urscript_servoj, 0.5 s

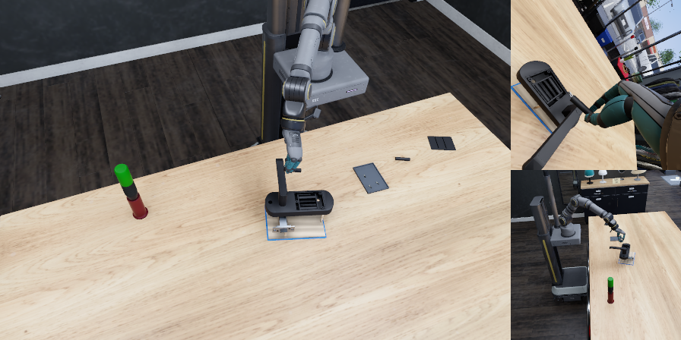R joints 34 32 -2 80 8 30 -32, 533 -324 959, -7 -22 -97, 97 -23 -1, 0, tips 13 31 105, 13 50 106, 6 37 56. Torso joints 504. Base. Camera 1121 -646 1789, -58 22 -79, 35 94 0
servoj([0.5960, 0.5529, -0.0369, 1.3992, 0.1475, 0.5303, -0.5662])
rq_move(255)
set_thumb([0.013, 0.031, 0.105])
set_index([0.013, 0.050, 0.106])
set_middle([0.006, 0.037, 0.056])
set_torso([0.504])
set_base([0.000, 0.000, 0.0000])

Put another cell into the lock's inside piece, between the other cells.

set_thumb([0.013, 0.038, 0.103])
set_index([0.014, 0.043, 0.104])
set_base([0.000, 0.025, -0.0003])
